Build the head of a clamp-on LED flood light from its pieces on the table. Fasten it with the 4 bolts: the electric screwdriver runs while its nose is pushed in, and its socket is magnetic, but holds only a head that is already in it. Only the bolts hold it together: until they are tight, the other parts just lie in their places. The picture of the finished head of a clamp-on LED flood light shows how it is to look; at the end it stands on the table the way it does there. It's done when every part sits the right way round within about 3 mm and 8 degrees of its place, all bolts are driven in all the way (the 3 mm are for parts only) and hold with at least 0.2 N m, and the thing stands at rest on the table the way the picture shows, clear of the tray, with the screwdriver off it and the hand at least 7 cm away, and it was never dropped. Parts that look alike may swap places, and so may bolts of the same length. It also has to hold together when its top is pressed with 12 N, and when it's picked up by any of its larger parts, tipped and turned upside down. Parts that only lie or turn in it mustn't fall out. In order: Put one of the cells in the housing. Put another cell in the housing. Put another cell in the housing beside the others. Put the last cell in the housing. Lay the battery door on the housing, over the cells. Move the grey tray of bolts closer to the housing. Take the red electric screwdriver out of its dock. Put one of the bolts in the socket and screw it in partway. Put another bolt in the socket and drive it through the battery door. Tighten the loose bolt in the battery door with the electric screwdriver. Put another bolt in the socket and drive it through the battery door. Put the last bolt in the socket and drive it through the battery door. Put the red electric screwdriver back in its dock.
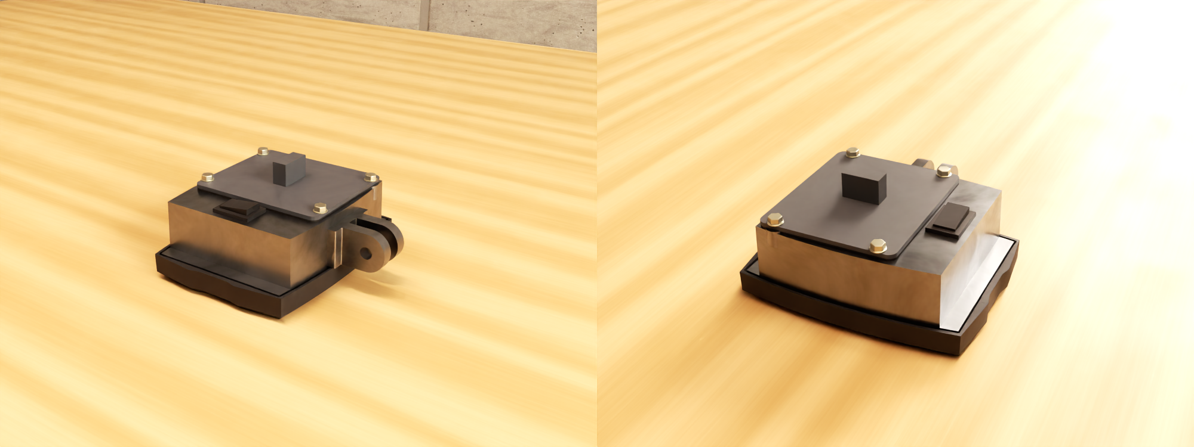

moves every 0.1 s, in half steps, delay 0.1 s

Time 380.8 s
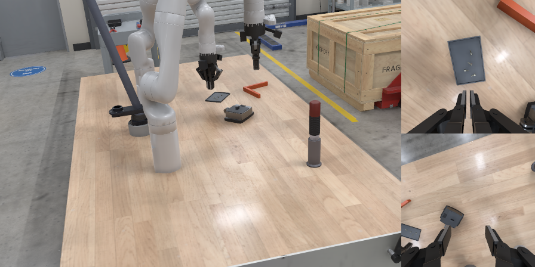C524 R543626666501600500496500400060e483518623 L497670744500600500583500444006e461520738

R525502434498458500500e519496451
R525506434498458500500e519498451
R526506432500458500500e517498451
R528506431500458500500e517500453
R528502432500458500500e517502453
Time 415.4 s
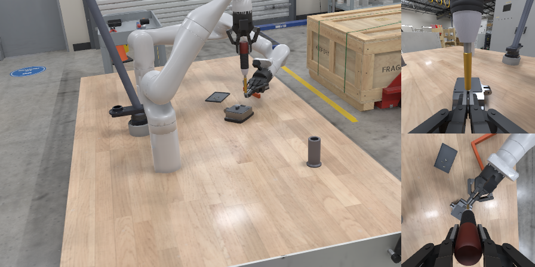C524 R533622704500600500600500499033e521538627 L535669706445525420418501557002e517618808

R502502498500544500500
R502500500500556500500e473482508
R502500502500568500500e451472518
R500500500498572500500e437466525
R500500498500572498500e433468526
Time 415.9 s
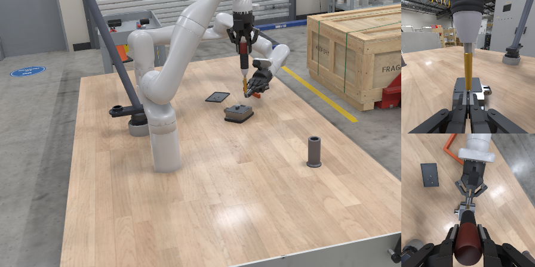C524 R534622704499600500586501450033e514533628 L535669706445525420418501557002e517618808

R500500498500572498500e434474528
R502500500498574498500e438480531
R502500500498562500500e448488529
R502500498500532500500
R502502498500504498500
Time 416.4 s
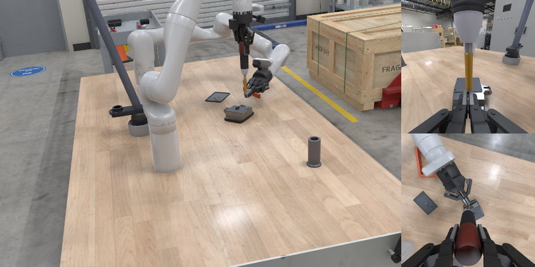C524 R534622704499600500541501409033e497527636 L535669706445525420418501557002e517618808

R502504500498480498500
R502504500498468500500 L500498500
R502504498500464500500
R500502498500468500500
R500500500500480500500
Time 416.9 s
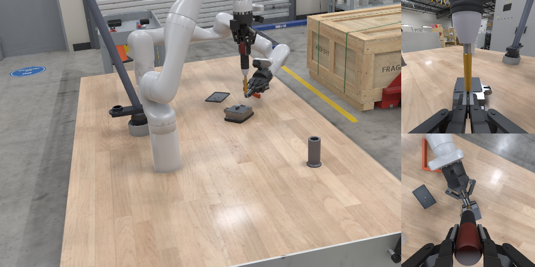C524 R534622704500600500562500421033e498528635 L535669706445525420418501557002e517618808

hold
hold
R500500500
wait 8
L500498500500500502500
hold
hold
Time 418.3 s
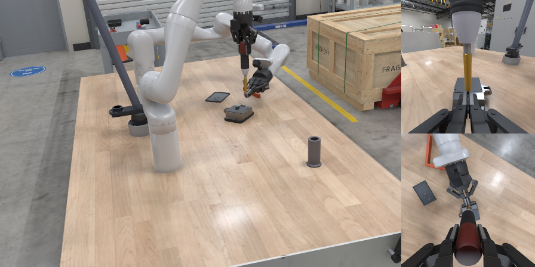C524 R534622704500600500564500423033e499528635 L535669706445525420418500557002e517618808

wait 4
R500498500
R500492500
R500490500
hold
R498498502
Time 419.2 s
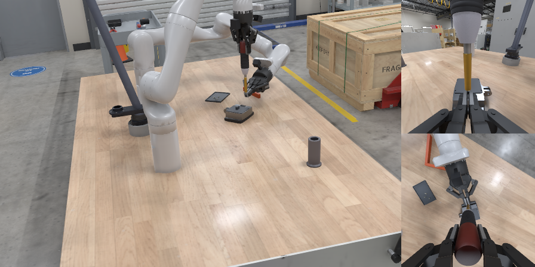C524 R534621704499600500564500423033e499528635 L535669706445525420418500557002e517618808

R498504500
R498506500500490500500
R500502502500476500500
R500502502500466500500
R500502500500464500500
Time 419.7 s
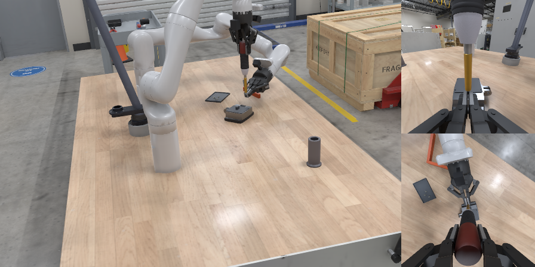C524 R534622704500600500570500429033e499528635 L535669706445525420418500557002e517618808

R500498498502460500500
R500498498500456500500
R500498498500448500500e523506487
R500498500500436500500e543516481
R500500500500428502500e559524476
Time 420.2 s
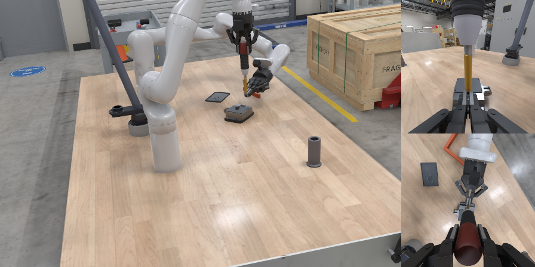C524 R533622704500600500595500469033e505529632 L535669706445525420418500557002e517618807

R500500500500428502500e567532476
R500500500500428502500e571538477
R500498500500428502500e574546480
R502500500500432502500e569548485
R502500500500458502500
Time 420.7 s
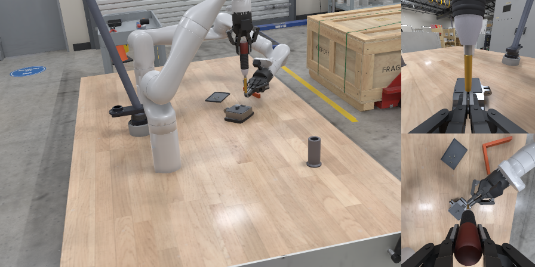C524 R533622704500600500594500535033e523539626 L535669706445525421418500557002e518618807

R502500500500488502500
R500502500500514500500
R498502502500530498500
R498500502500536498500
R500500500500536498500
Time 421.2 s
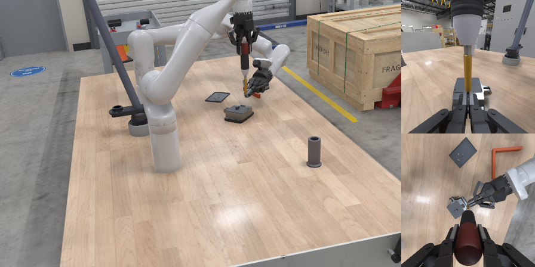C524 R533623704499600500594501533033e523539626 L535669706445525420418500557002e517618808

R500500500500522500500
R500498502500508500500
hold
hold
R500500500
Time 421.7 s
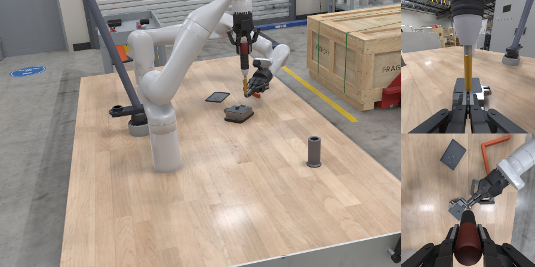C524 R533622704500600500598500520033e521539627 L535669706445525420418500557002e517618808

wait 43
L500500500500500500514
L500500500500500500510
hold
hold
L500502500500500500540
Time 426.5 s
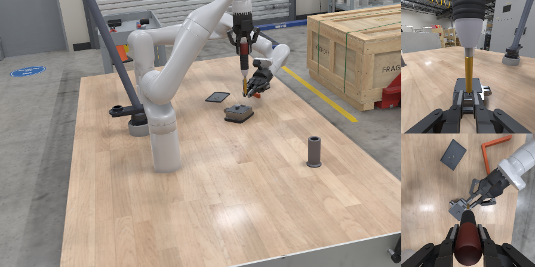C524 R533623704499600500598501520033e522539626 L535669706445525420418500557016e517618808

L500504500500500500540
L500506500500500500540
L495516493507500495540
L489526483515498489538
L481532473522498484500
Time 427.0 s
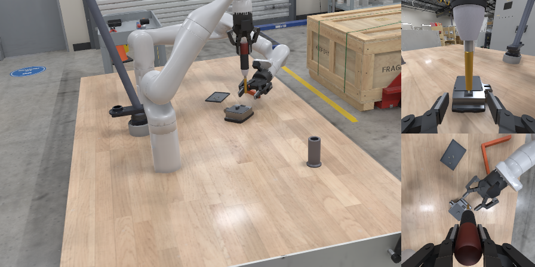C524 R533623704499600500598500520033e522539626 L534672704446531422418501557083e518615807

L478538470526498483500
R498498498 L480534473522500486500
R497498493 L484528482512500491500
R496500481 L492520490
R493504468 L494514490
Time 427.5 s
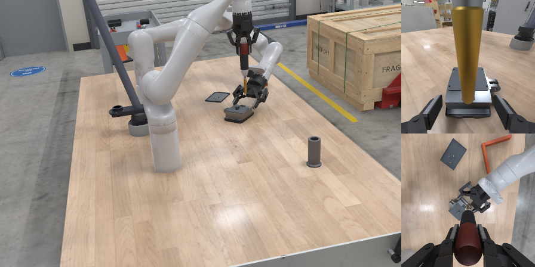C524 R533623703500600500598500520033e521538625 L529680698450547427418500557085e518607805

R491508457 L497510495
R490506453 L498504500500500500496
R488504452
R484506451 L500500500500500500493
R482506451
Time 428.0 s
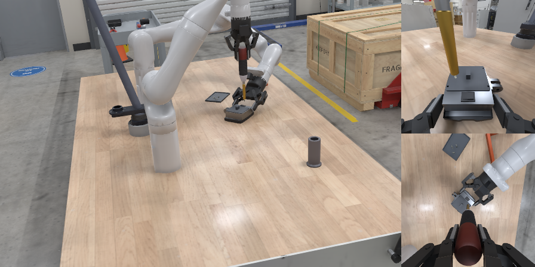C524 R530625690500600500598500520033e518532613 L529682698450547427418500557078e519608804

R487508450 L500500500500500500491
R491510457
R493512466
R495512478
R496510489e504502493
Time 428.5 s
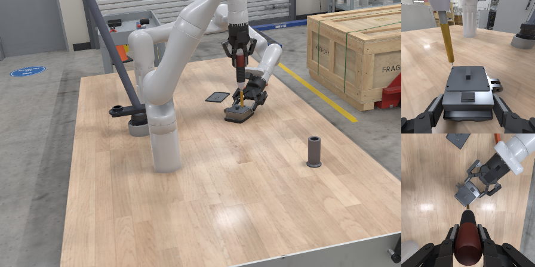C524 R527629680500600500598500520033e514528605 L529682698450547427418500557078e519608804

R499506496
L502502502
L502504502
R500498502 L502506502
hold
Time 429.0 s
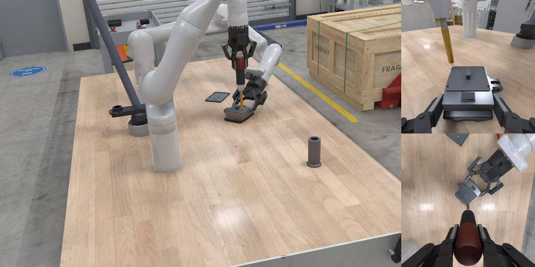C524 R527630680500600500598500520033e515529604 L529682698450547427418500557078e519608804

hold
hold
hold
hold
hold
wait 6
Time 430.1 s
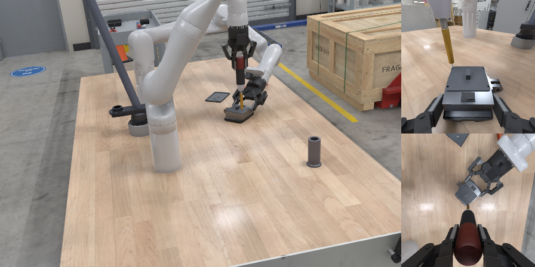C524 R527630680500600500598500520033e515529604 L529682698450546427418500557078e519608804

hold
hold
hold
hold
hold
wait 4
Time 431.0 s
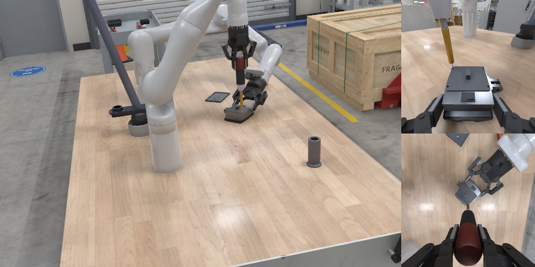C524 R527630680500600500598500520033e515529604 L529682698450546427418500557078e519608804

hold
hold
hold
hold
hold
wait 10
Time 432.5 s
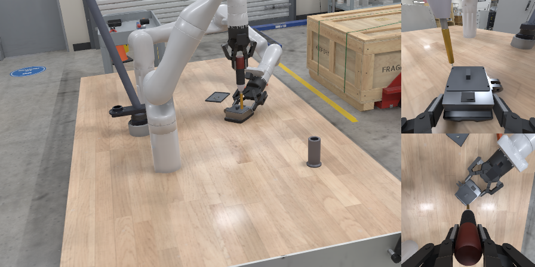C524 R527630680500600500598500520033e515529604 L529682698450546427418500557078e519608805

hold
R500500500
R500502500
R498506500
R500508502
R500506502
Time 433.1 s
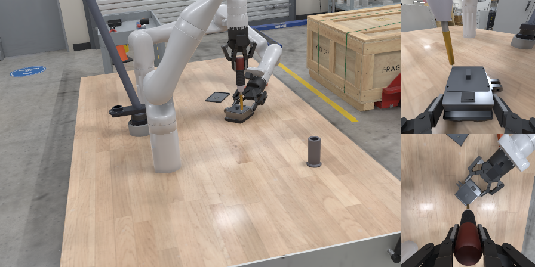C524 R527631680500600500598500520033e516529605 L529682698450546427418500557078e519608805

R500504500
hold
hold
hold
hold
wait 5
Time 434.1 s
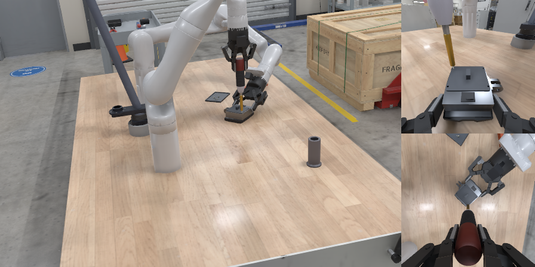C524 R527632680500600500598500520033e516529605 L529682698450546427418500557078e519608804

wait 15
R500498500
R500494500
R500492498
hold
R502496498
R500500500
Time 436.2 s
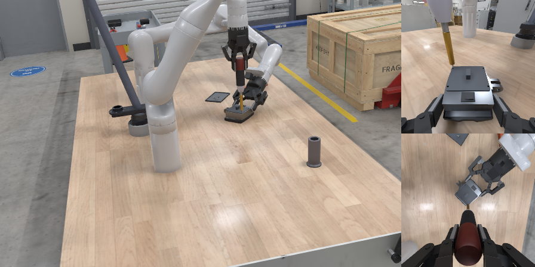C524 R527631680500600500598500520033e515529605 L529682698450546427418500557077e519608804

R500502500
R500504500
R500504500
R500502500
hold
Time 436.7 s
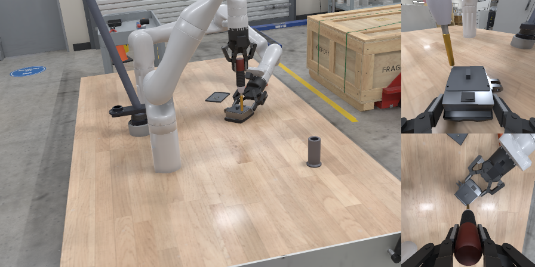C524 R527632680500600500598500520033e515529605 L529682698450546427418500557077e519608805

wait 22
R500498500
R500494498
hold
R502492500
R502496502
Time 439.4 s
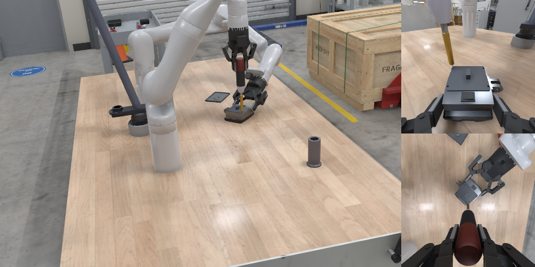C524 R527631679499600500598501520033e515529604 L529682698450546427418500557077e519608805

R502500502
R500504502
hold
hold
R500500500
hold
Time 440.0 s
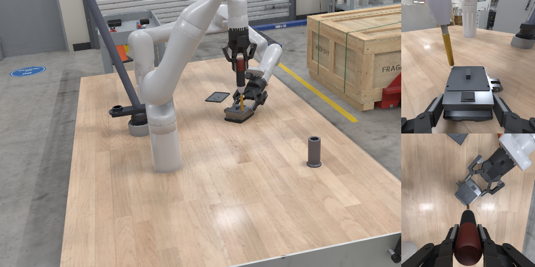C524 R527632680500600500598500520033e515529605 L529682698450546427418500557077e519608805

hold
hold
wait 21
R500494500
R498492500
R500492502500500498500
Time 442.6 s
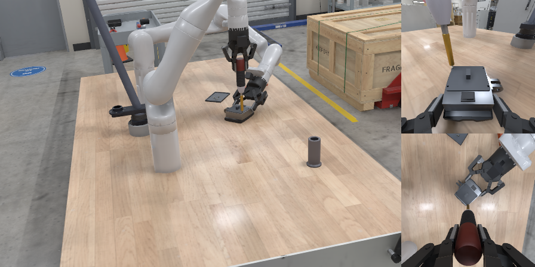C524 R527631679499600500598501520033e515529605 L529682698450547427418501557077e519608805

R500496502
R500500502
R500502500
R502504500
R502504500
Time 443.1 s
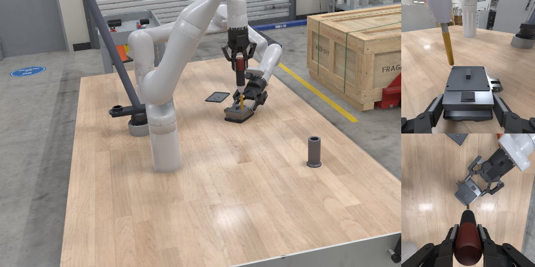C524 R527631680500600500598500520033e515529605 L529682698450546427418501557077e519608805

hold
hold
hold
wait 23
R500500500
R500496498
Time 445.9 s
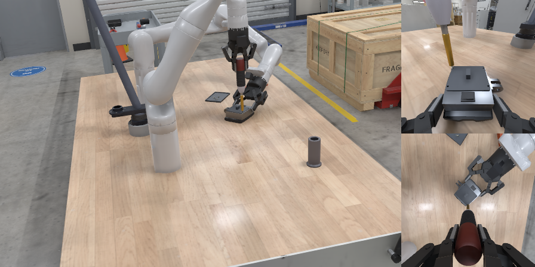C524 R527632680500600500598500520033e515529605 L529682698450547427418501557077e519608805

R500494498
R500494502
hold
hold
R500500500
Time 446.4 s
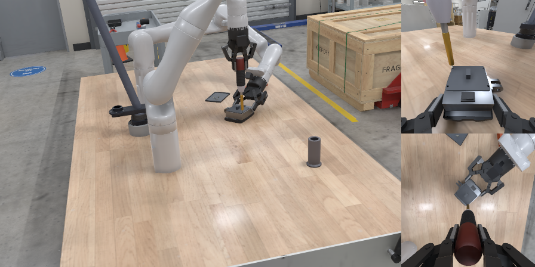C524 R527631680500600500598500520033e515529605 L529682698450547427418501557077e519608805

R500502502
hold
R500500500
hold
hold
R500498500
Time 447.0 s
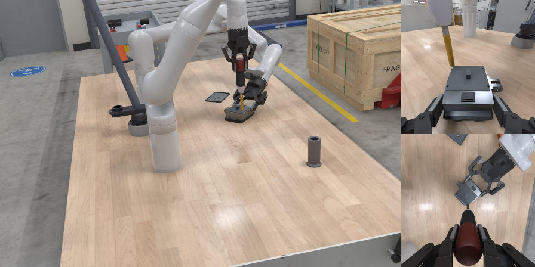C524 R527632680500600500598500520033e515529605 L529682698450547427418501557077e519608805

hold
hold
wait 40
R500500500
hold
R500502502
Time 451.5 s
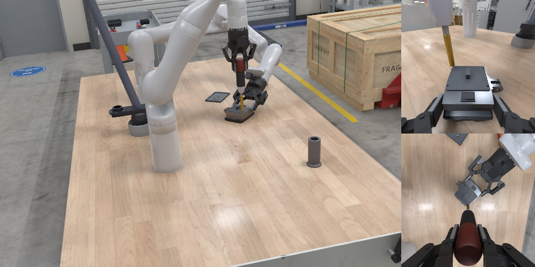C524 R527632680500600500598500520033e515529605 L529682698450547427418501557077e518608805

R502500502
hold
hold
R498500500
R498502500
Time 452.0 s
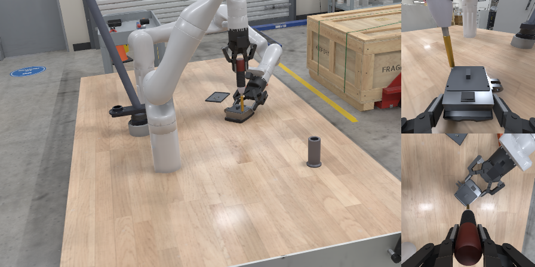C524 R527632680500600500598500520033e515529606 L529682698450547427418501557077e518608805

R498502500
R500502498
hold
hold
hold
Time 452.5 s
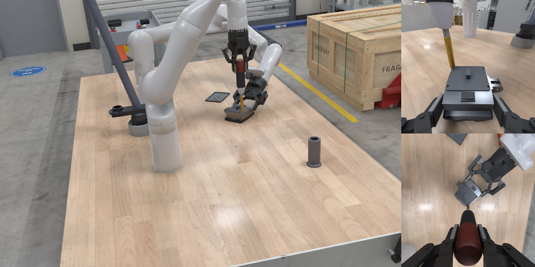C524 R527633680500600501598500520033e515529605 L529682698450547427418501557077e518608805

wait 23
R500504500
R498506500
R498510500
R498512500
R500510500
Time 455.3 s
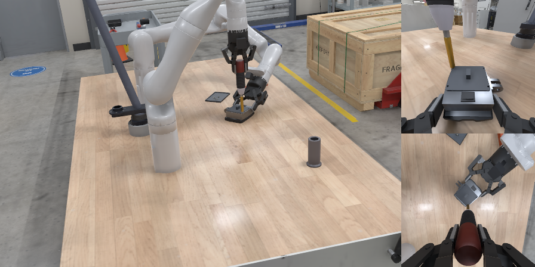C524 R527634680501600501598499520033e515529605 L529682698450547427418501557077e519608805

hold
hold
R500508498
hold
hold
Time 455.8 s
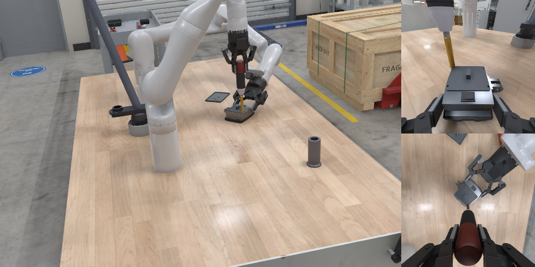C524 R527634680500600501598499520033e516529605 L529682698450547427418501557077e519608805

hold
hold
hold
hold
R498504500
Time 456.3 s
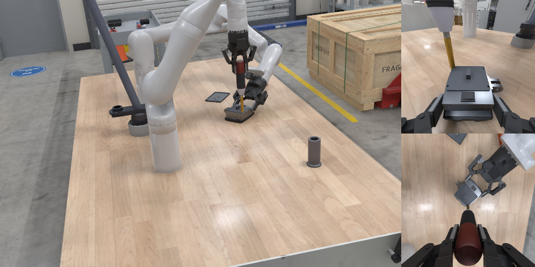C524 R527634680500600501598499520033e516529605 L529682698450547427418501557077e519608805

R498500500
R498492500
R500484498
R500470498
R500454502e495496497
